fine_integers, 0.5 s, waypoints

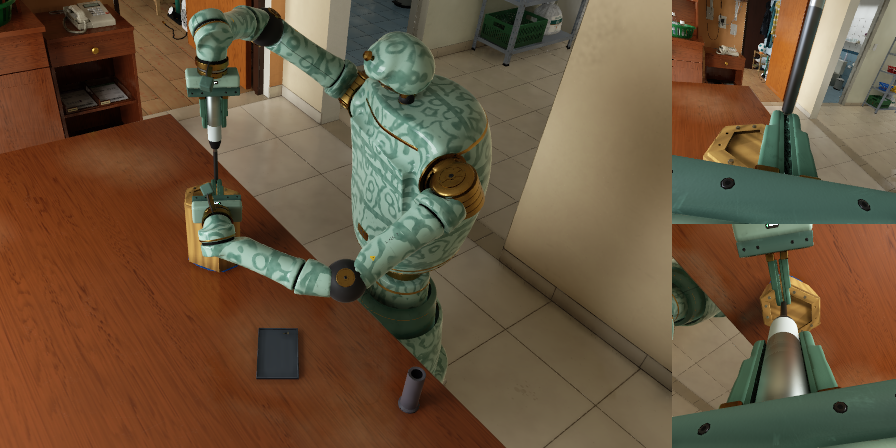R 522 -112 443, 0 0 -100, 99 -17 0, 31. L 525 -103 274, -26 -97 -1, -97 26 0, 3. Base. Camera 835 1080 1133, -38 -69 -62, -90 42 9
52246,-11194,44343,24015,20197,21,3064,52527,-10269,27401,10203,-13261,10100,271,0,0,0

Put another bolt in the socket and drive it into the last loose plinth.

52211,-11177,44030,24037,20226,-19,0,52467,-10240,27111,10168,-13183,10116,534,1,0,0
